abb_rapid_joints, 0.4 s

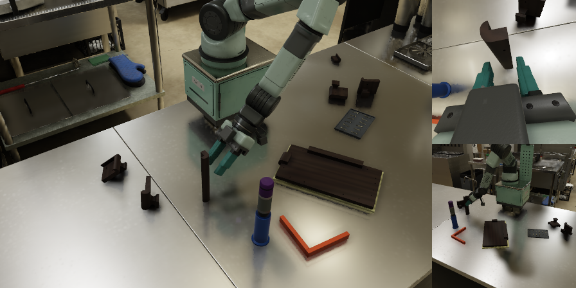R joints -18 56 -36 136 59 -18 29, 301 -267 115, 1 -71 -71, -100 0 0, 42. Camera 972 -709 882, -63 42 -65, 56 83 0
MoveAbsJ [-18.5,56.4,-36.1,136.3,59.1,-18.3,29.0], vmax, fine, tool0;
g_MoveTo 41.6;

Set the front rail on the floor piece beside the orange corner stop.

MoveAbsJ [-17.2,57.2,-35.2,135.7,58.4,-18.9,29.7], vmax, fine, tool0;
